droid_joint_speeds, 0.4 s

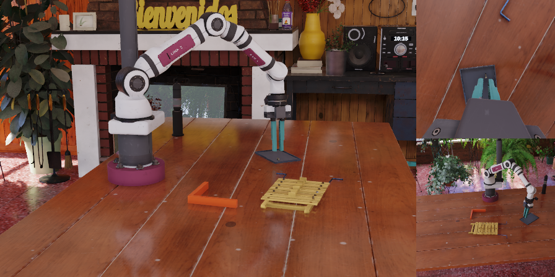R joints -37 53 78 -26 61 96, 398 265 43, 4 -13 -99, -93 -36 1, 11. Camera 556 -1611 514, -20 95 -23, 98 20 -1

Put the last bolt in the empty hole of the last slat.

[0.00, 0.10, -0.07, -0.01, 0.01, 0.24, 0.86]
